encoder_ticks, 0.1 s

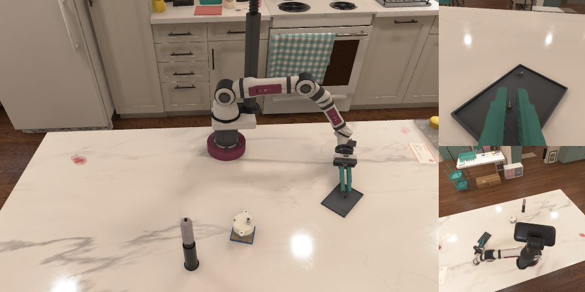R joints -81 75 71 -101 86 -62, 298 434 35, 91 -16 -38, -18 -98 1, 11. Camera 1133 -48 964, -77 1 -64, 3 100 -2
1129,2897,2855,895,3028,1345,11

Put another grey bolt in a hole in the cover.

1128,2929,2822,898,3032,1344,9
